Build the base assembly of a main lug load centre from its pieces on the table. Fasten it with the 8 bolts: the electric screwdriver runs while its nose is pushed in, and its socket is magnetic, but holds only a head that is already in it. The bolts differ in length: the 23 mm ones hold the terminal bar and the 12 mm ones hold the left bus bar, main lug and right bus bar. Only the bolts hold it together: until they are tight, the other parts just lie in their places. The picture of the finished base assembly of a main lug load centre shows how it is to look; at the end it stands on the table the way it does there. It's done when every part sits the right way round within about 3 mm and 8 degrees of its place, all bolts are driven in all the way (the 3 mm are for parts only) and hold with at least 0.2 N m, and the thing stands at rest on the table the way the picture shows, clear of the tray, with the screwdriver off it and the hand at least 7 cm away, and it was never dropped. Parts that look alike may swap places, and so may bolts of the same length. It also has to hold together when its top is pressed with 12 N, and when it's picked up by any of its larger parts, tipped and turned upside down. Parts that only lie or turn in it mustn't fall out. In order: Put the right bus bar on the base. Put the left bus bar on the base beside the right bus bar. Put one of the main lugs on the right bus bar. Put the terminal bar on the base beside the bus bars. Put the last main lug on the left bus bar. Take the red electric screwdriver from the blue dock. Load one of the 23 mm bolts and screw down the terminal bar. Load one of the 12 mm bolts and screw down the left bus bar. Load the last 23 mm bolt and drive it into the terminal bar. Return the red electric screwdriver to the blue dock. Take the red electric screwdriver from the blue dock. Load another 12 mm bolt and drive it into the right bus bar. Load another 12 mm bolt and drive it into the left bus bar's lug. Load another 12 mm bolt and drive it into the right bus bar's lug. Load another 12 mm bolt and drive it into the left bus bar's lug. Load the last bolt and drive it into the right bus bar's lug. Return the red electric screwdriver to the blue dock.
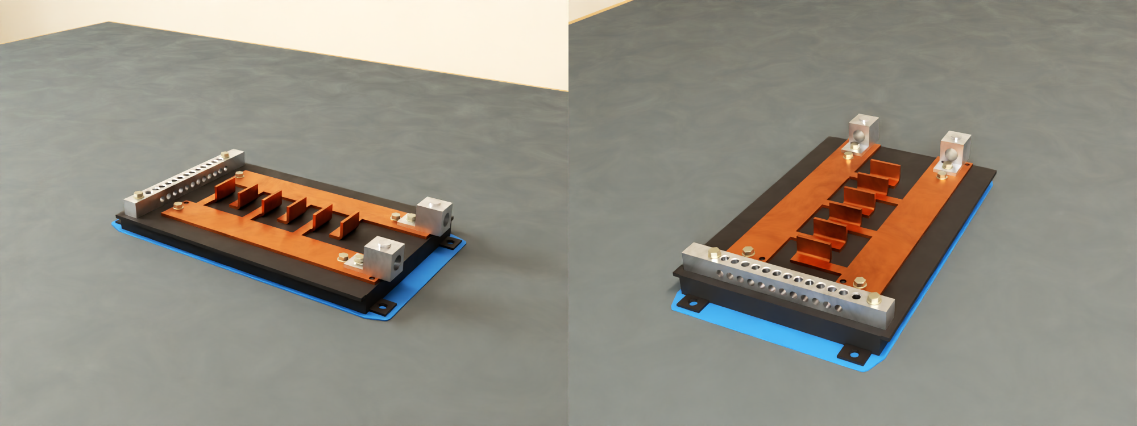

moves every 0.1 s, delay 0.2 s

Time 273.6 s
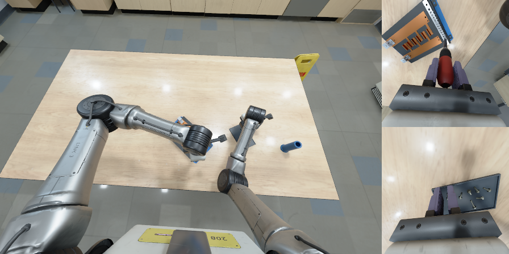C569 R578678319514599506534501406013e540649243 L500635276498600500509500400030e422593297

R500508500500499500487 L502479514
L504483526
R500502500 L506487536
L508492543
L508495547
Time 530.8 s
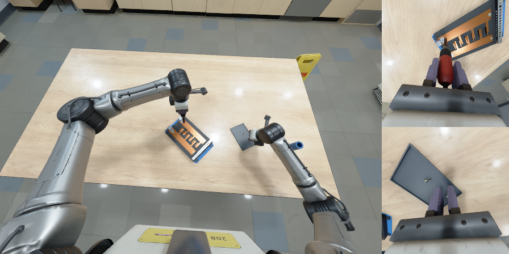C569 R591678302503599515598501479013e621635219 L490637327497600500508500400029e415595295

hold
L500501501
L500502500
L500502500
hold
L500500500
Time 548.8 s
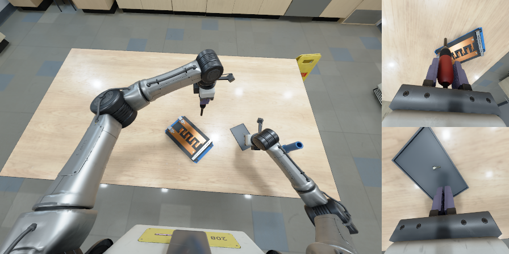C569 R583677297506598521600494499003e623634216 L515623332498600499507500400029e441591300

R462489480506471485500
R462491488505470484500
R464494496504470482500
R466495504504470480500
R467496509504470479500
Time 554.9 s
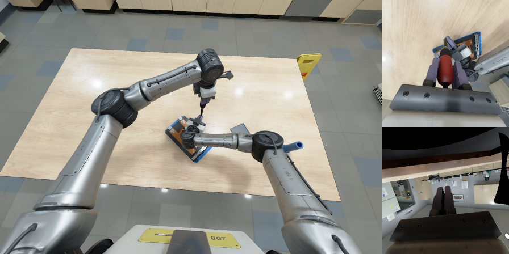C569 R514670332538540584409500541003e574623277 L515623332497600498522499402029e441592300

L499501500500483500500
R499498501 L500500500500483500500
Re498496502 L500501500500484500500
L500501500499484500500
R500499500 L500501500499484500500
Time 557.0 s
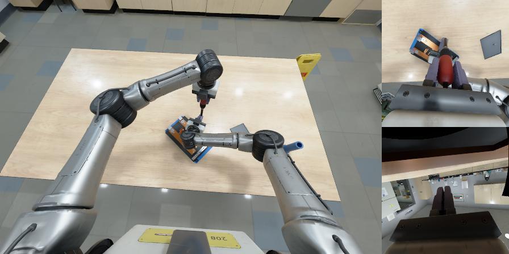C569 R514670332538539584409500541002e574622278 L514623331501600497595498468029e441591300

hold
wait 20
R500499500500500500514
R500499500500500500511
hold
hold
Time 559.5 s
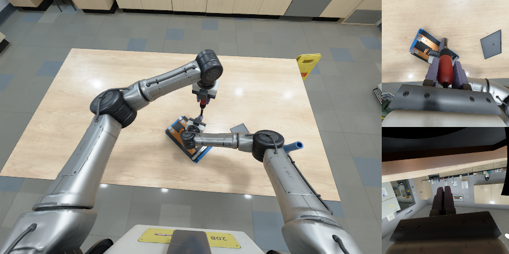C569 R514670332538539584409500541002e574622278 L514623331501600497595498468029e441591300

hold
R500501500
hold
hold
hold
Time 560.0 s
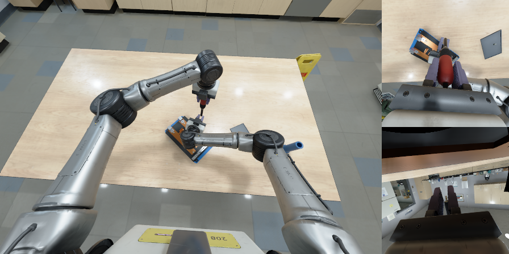C569 R514670332538539584409500541013e574622278 L514624331501600497595498468029e441591300

R499500497
R497500494
R494499487
R491498481
R488497474500501501500
R488496471500502503500 L499499500500501500500
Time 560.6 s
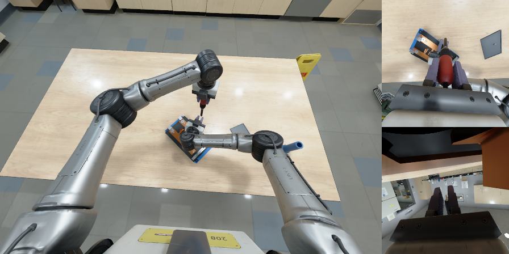C569 R513669329538539584409500541013e574623277 L514624331501600497595498468029e440591300

R493495472501504507500 L495499498500504500500
R500496477502507513500 L489500495500509500500e487498501
R509499486503512520500 L481502492500516500500
R516501493504516526500 L473502489500522500500
R521502497505519529500 L465502486500527500500
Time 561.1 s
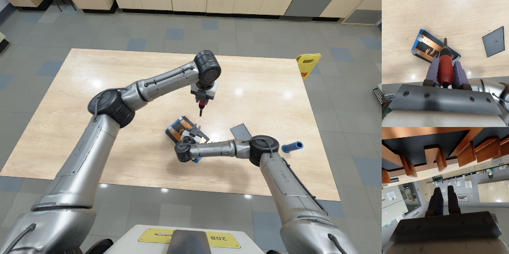C569 R509667316538542582411493545013e573628273 L513623330500600497593498464029e438591300

R525504499505521531500e524512478 L460502483500530501500
R525504500505522531500 L457502482500532501500
R525503501505523530500 L457502483500533501500
R525503501505525529500 L458503483499532500500
R526503500505526529500 L461504483499531500500
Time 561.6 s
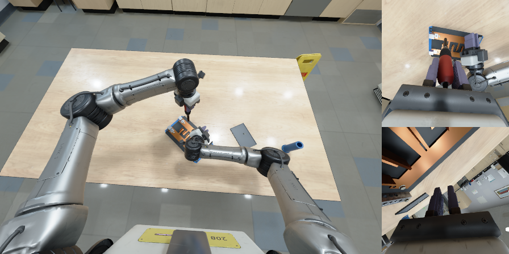C569 R519667314539556573445450567013e584635262 L496625323499600498567499426029e418591297

R526503499505527528500 L466508486500527501500
R526503499505528526500 L473511489500522501500
R526503500504528525500 L482512493500515500500
R526503500504529525500e508508478 L490512497500508500500
R526502499504530524500 L496511499
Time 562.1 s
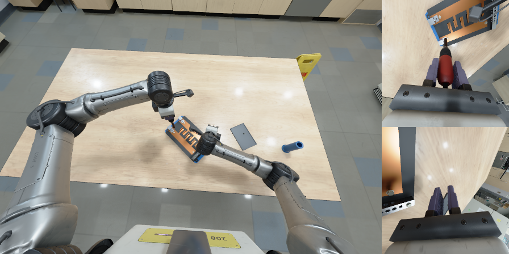C569 R535669314537572559520432570013e592642248 L475629315497600499515499401029e398592290

R525501499504531522500 L499508499500501501500
R524502499503532521500 L500503500
R523502499503533521500 L500500501500500500500
R524502499503533519500 L500499501
R525503499502534518500
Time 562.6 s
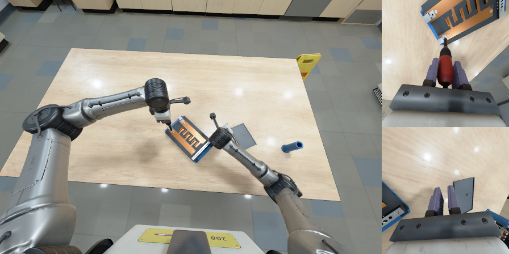C569 R550670313532584545579450537013e594647236 L472634314497600499507499400029e396593288

R525503499502535517500
R524503500502535516500
R524503500501535514500
R523502500501536513500e485506496
R523501499501537512500
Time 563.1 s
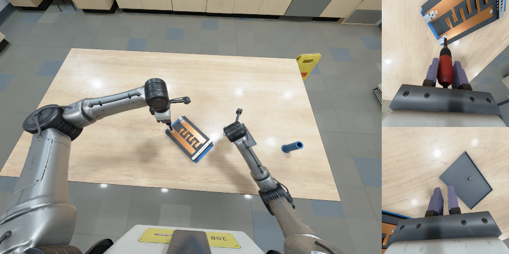C569 R564672311526592530595481477013e588653228 L473634314497600499508499400029e396594287

R524501499500537511500
R524502499500537509500
R524501500500537508500
R524502499499537507500
R522503499498534505500
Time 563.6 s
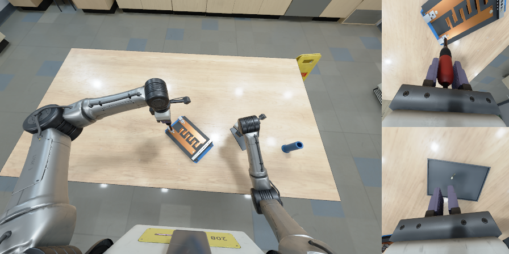C569 R575674309520597516566499425013e579656227 L473634314497600499508499400029e396594287

R518504499499528503500
R513505500499521502500
R508506500499513501500
R504506500500507500500
R502503500500503500500
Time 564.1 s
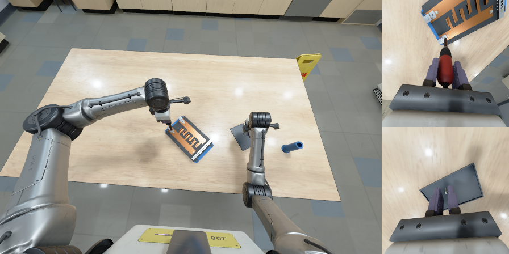C569 R586676308515599503508502400013e571656232 L473634314497600499508499400029e396594287

hold
hold
hold
hold
hold
hold
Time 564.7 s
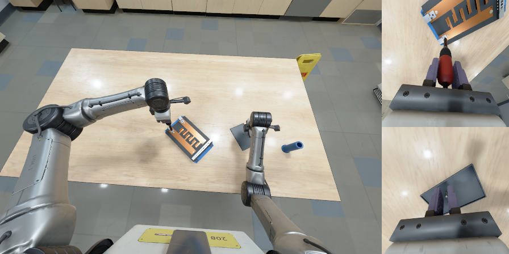C569 R587677308515599501502501400013e570656232 L473634314497600499508499400029e396594287

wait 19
L499500501
L499501501
L500503501
L500503501
L500504501
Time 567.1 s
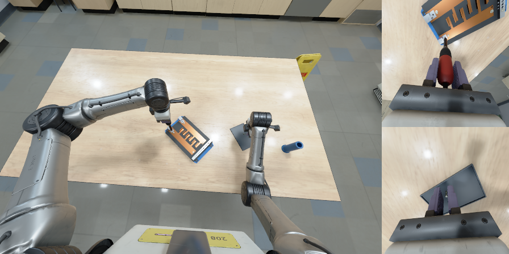C569 R587677308515599501502501400013e570656232 L472634314497600499508499400029e396594287

L500504501
L500503500
L500502500
L500502500
hold
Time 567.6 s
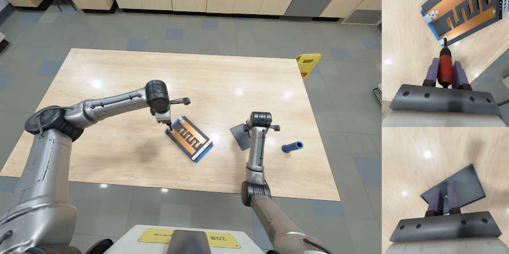C569 R587677308515599501502501400013e570656232 L472636314497600499508499400029e396595287

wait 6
L500501500
L500504500
L500506500
L500507500
L500508500
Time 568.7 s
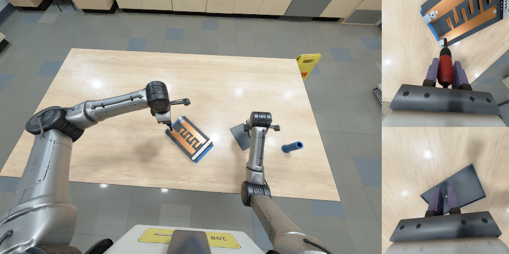C569 R587677308515599501502501400013e570656232 L472638314497600499508499400029e396596287

hold
L500505499
hold
hold
L499505499
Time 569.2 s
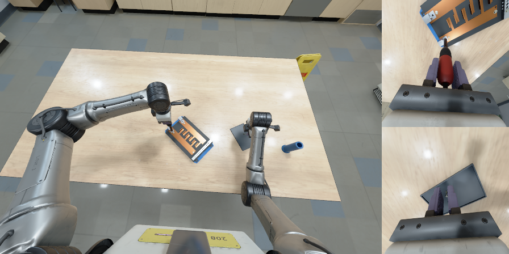C569 R587677308515599501502501400013e570656232 L472639314497600499508499400029e396596287

L499505498
hold
L500506499
hold
hold
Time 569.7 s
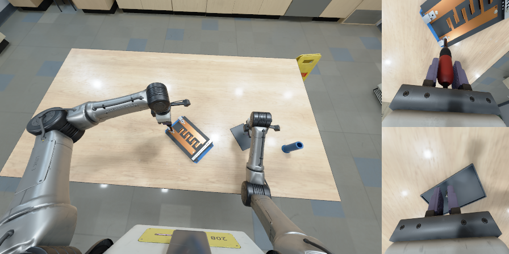C569 R587677308515599501502501400013e570656232 L472639314497600499508499400029e396596286

hold
hold
hold
L499506499
hold
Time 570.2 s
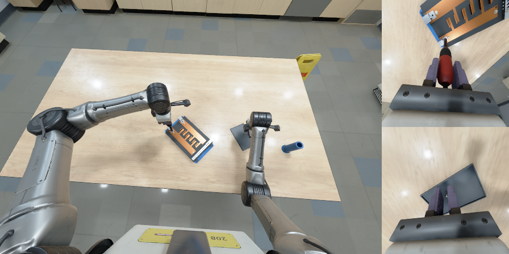C569 R587677308515599501502501400013e570656232 L472639314497600499508499400029e396596286

hold
hold
hold
L500506498
hold
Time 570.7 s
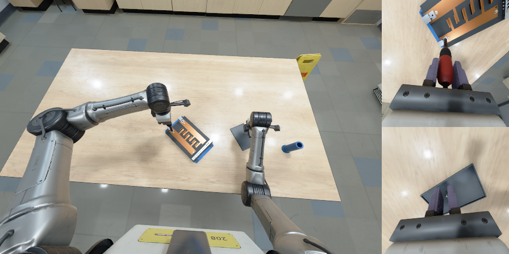C569 R587677308515599501502501400013e570656232 L472639314497600499508499400029e396597286

hold
hold
hold
L500506499
hold
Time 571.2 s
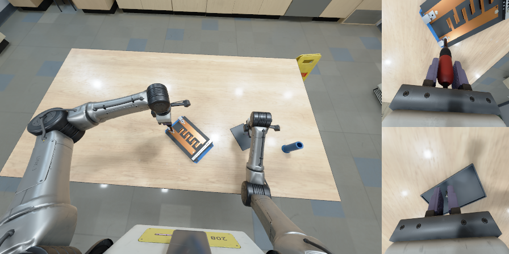C569 R587677308515599501502501400013e570656232 L472640314497600499508500400029e396597286

hold
hold
hold
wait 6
Le505535488
hold
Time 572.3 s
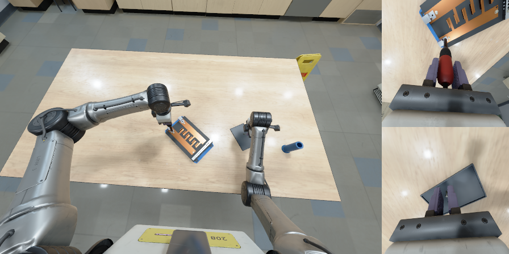C569 R587677308515599501502501400013e570656232 L472640314497600499508499400029e396597286

hold
L499505499
R499501500
hold
hold
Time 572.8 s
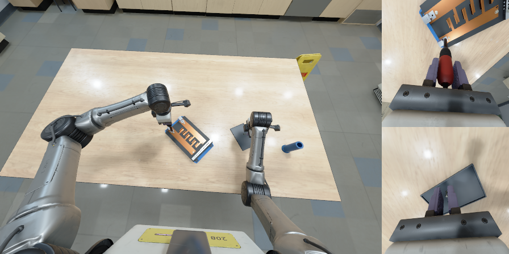C569 R587677308515599502502501400013e570656232 L472640314497600499508499400029e398605284

hold
hold
hold
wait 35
Re512498498
Re529495497
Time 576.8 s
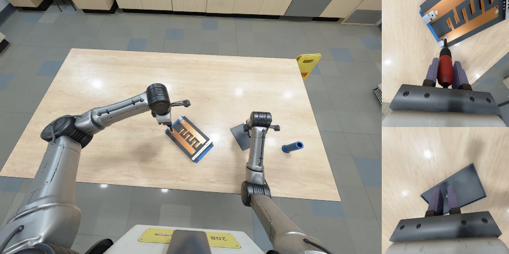C569 R587677308515599501502501400013e570656232 L472640314497600499508499400029e398605284

Re539492497
Re541490498
Re541487500
R500500500e541484502
Re540481504
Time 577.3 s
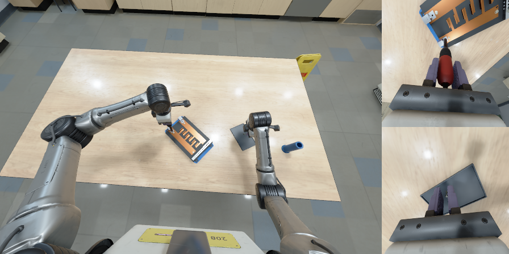C569 R587678308516599501502501400013e584653231 L472640314497600499508499400029e398605284

Re538479505
Re537477506
Re535475508
Re532473510
Re530471511
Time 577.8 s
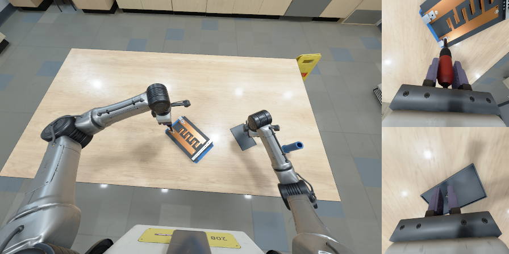C569 R587678308516599501502501400013e605643233 L472640314497600499508499400029e398605284

Re527471512
Re524470513
Re521470513
Re518470514
Re516470515
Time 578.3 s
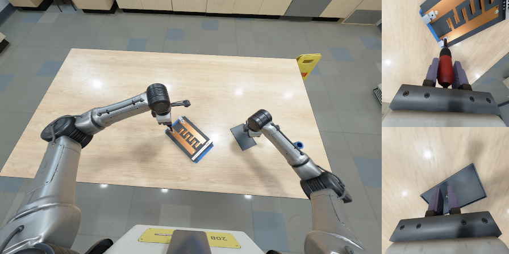C569 R587678308515599501502501400013e620628239 L472640314497600499508499400029e398605284

Re511476512
hold
hold
hold
R500500499
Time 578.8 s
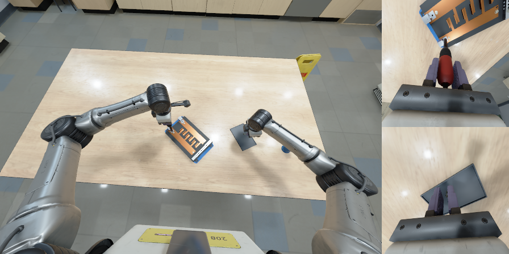C569 R587678308515599501502501400013e627616245 L472640314497600499508499400029e398605284

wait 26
R501501499 L499504499
R501503499500501500500 L499503499
R501506499500503500500 L500499500
R500509500500504500500 L500495500
R500511500500504500500 L500490500
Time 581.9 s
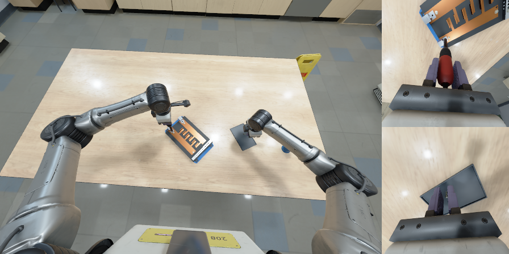C569 R587678308515599501501501400013e627616245 L472640314497600499508499400029e397605284

R499511500500503500500 L500483500e500489505
R499510501500502500500 L505477502e502480510
R500507501 L511477506
R501504500500501500487 L522480510e520485516
R501502500 L532486513e528482520
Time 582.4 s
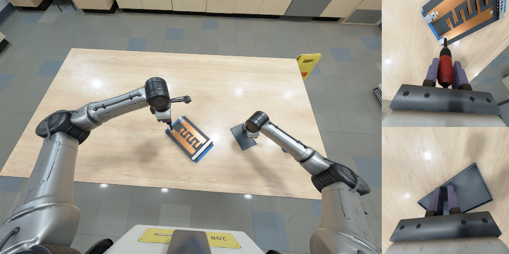C569 R587683308515599500495501400013e625618246 L473633314497600499508499400029e398600286

L540490517e536480522
L544491519
L547491519
L547492520
L544492519
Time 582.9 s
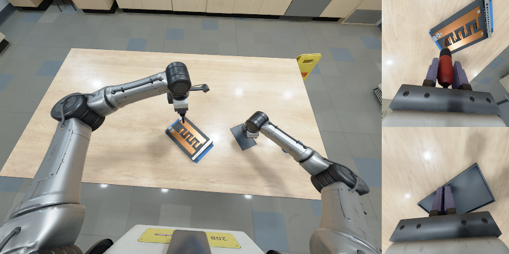C569 R587684308515599500494501400003e624619245 L493625323497600499508499400029e414591296

L538494516
L529495513
L520497510
L511498506
L505498503
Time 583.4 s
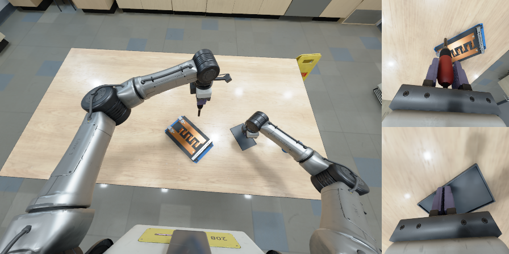C569 R587684308515599500494501400003e624619245 L513622332497600499508499400029e437588301

L501499501
hold
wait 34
R500500500
R500497500
R500494500500499500500
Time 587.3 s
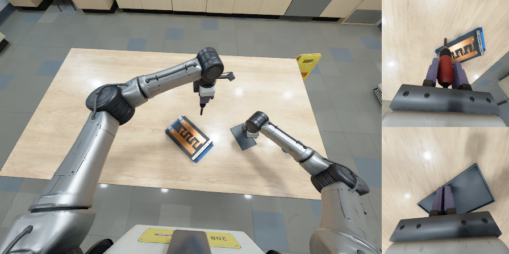C569 R587684308515599500494501400003e624619245 L515622333497600499508499400029e440587301

R498491501501495499500
R496489503501490499500
R491490504501483498500e501492506
R486492505501476497500
R482494506501468495500
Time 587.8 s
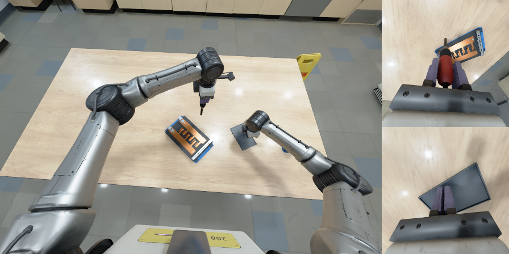C569 R586680309516599503505502400003e625617246 L515622333497600499508499400029e440587301

R479497506501464494500
R478498506501462493500
R478499507500462491500
R477498507500462489500e491495516
R477498507500462488500
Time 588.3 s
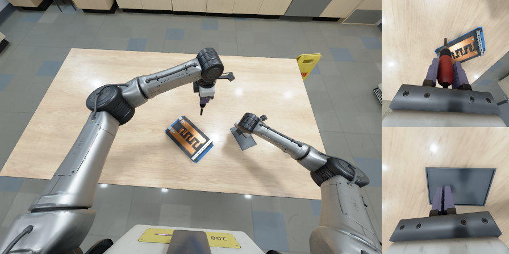C569 R576678312521597516562499422003e623616251 L515622333497600499508499400029e440587301

R478498507499463488500
R478499506499464486500
R477498506499464485500e487494519
R478498506498465483500
R479497507497466482500
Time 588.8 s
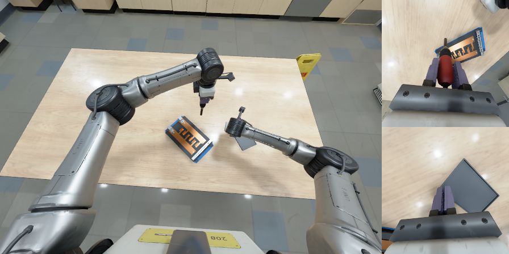C569 R565677317527591532596479479003e618614259 L515623333497600499508499400029e440587301

R478497506497466481500
R478497506497467480500e482490521
R478498506497468479500
R478498506497468477500
R477498505496469477500
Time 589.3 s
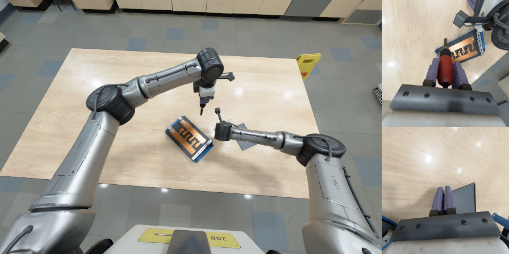C569 R553675321532583545580451534003e609610270 L515622333497600499508499400029e440587301

R477498505496470476500e472488523
R477498506496471474500
R477497507496472473500
R477497506495473473500
R477498505495474472500
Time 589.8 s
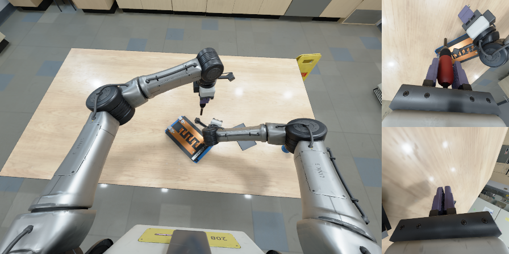C569 R539674325537570561514430570003e595604281 L515622333497600499508499400029e440587301

R477498506495475471500e461486517 L500498500
R477497506495477469500 L499494500
R477496507495478469500 L499489500
R477497506495478468500e466498507 L500488500
R479497505495479468500e472504502 L500490499
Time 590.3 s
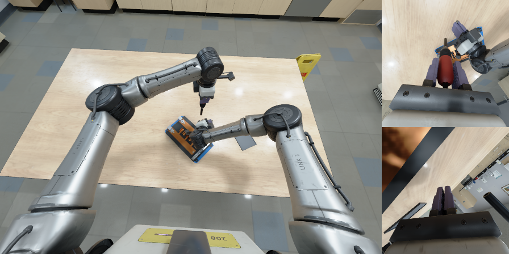C569 R527670326540556573453445569003e576595289 L514619331497600499507499400029e440584300

R481498504496483470500e477506500 L500497499
R483498504497486474500 L500504500
R487499503497490481500e484503500 L500511500
R491497502498493488500e494505498 L501513500
R497499501499497494500 L501509501
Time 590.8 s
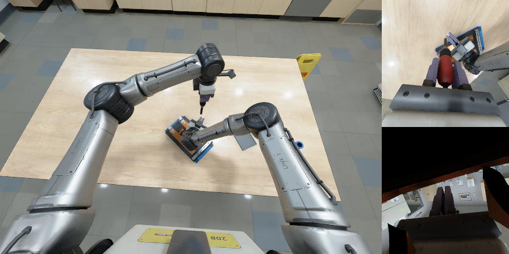C569 R516672330540540583413489547003e560597292 L514619332497600499508499400029e440585302

hold
hold
R499500500500500500500
L500499500
hold
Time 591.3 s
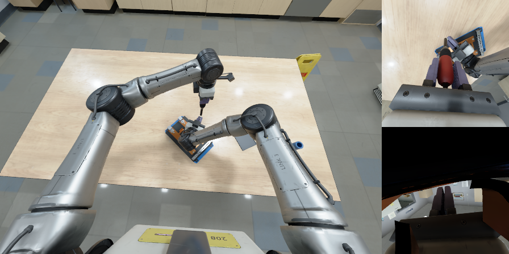C569 R513672331539537584409500542003e559599292 L515623333497600499508499400029e440588301

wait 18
R501500501
R501499502499499500500
R501498503
R500497503499500500500
R500496502
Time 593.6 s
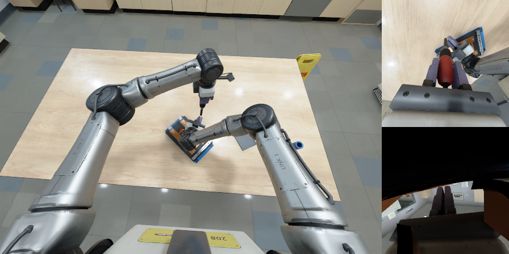C569 R513672331539537584409501541003e559599292 L515623333497600499508499400029e440588301

R500496502
R501497502
hold
R500498501
hold
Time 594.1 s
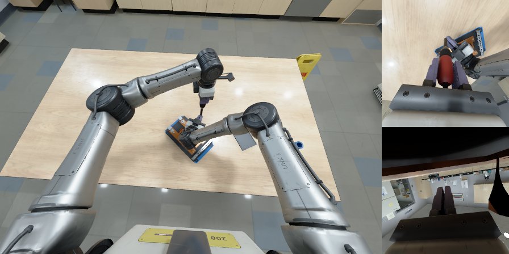C569 R514670332539538584409501541003e560597292 L515623333497600499508499400029e440588301

R500499502
R500499502500500500500 L500500500500498500500
R499499500 L500500499500495500500
R499499499 L500500499500491500500
R500499498 L500500500499486500500
